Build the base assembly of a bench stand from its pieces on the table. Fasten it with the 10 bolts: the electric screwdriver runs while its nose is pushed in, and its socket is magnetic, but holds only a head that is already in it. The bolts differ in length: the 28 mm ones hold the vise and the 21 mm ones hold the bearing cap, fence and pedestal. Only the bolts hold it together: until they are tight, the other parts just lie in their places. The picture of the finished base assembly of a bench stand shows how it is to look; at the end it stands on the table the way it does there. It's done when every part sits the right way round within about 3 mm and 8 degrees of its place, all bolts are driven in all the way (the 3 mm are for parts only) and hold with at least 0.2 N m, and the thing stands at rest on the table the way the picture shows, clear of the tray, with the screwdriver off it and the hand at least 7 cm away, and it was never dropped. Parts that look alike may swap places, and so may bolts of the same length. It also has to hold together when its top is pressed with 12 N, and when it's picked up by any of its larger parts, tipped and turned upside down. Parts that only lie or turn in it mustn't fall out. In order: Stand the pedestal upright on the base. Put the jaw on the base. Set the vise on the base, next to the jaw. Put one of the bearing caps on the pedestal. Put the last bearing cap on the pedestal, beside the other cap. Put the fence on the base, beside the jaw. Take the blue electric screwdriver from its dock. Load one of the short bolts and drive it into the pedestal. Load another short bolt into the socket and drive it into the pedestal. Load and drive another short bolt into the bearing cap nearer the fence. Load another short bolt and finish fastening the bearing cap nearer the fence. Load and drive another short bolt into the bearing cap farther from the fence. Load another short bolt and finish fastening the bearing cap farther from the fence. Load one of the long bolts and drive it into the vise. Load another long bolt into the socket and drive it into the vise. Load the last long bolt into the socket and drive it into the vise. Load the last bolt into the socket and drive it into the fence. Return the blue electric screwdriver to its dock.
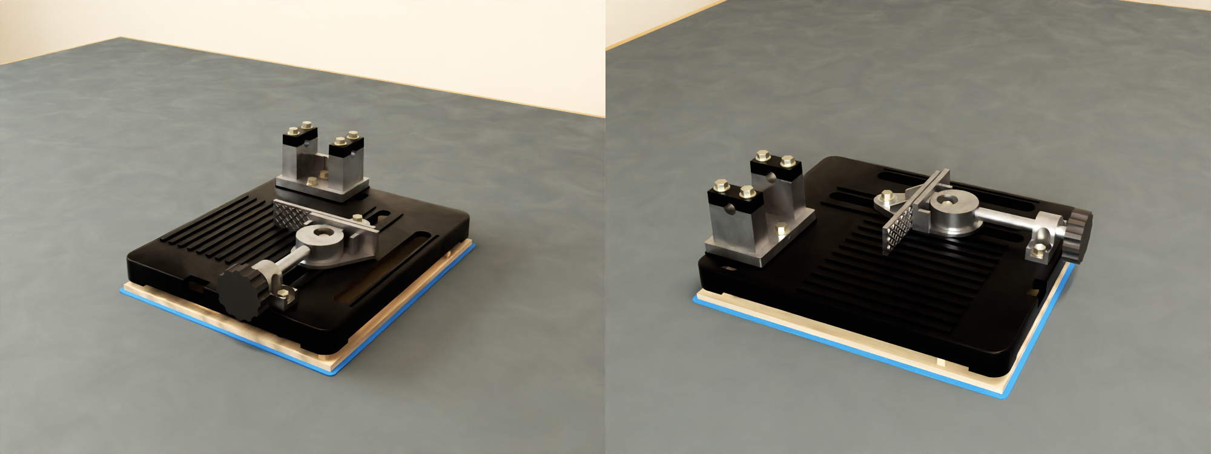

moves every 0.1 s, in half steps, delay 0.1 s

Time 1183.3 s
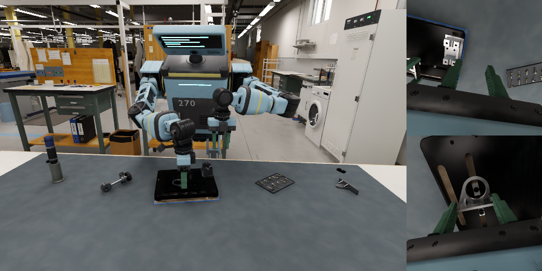C519 R483617441500600501488499599063e431564497 L521593471500600498599500512045e593550494

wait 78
R500502500
R500506500
R500508500
R502506499498500501500
R502504499
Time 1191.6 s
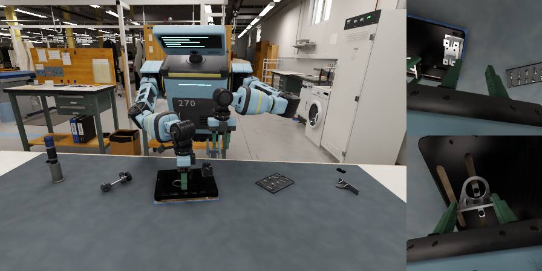C519 R483618441500600501489499599063e432564498 L521593471500600498599500512045e593550494

R500504500
R498504501
R497504499
R500504500
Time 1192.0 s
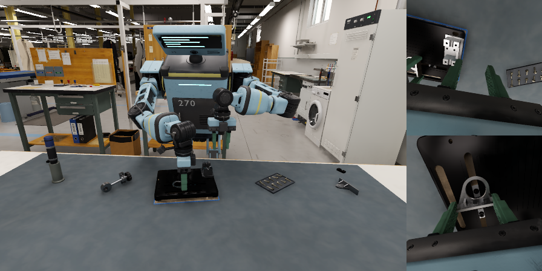C519 R483619441500600500489500599063e432565498 L521593471500600498599500512045e593550494

R502504499
hold
hold
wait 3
Re517534513
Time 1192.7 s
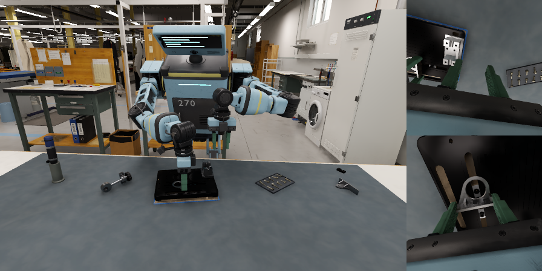C519 R483619441500600500489500599063e432565498 L521593471500600498599500512045e593550494

hold
hold
hold
hold
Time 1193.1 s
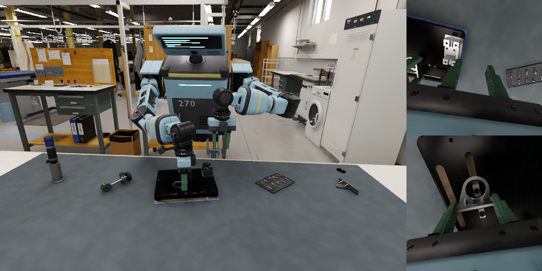C519 R483619440500600500488500599063e434569499 L521593471500600498599500512045e593550494

hold
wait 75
R498504501500500500514
R498504501500500500509
hold
